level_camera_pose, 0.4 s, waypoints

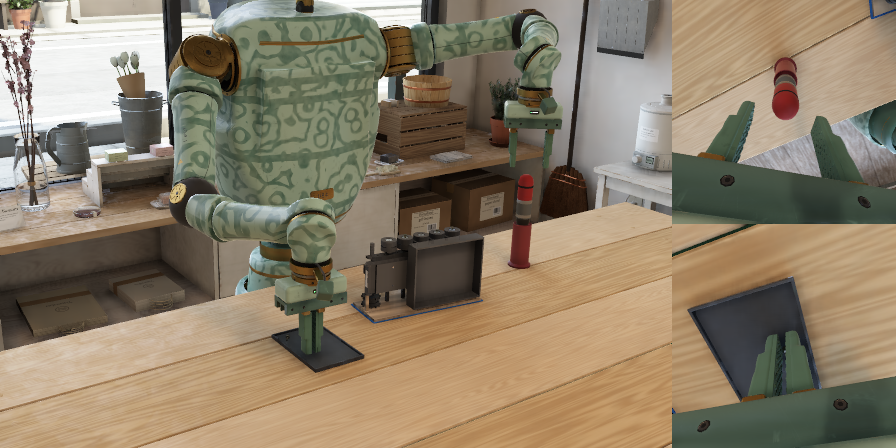R -34 658 1296, 0 100 -1, -87 0 -49, 6. L 403 450 1721, 1 100 1, -99 1 11, 56. Base. Camera 680, 0 32 95, 100 -1 0
R492665574500600499413500451006 L601612680501600501401501511056 B500500500

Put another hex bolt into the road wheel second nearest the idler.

R500647584523590463415500447000
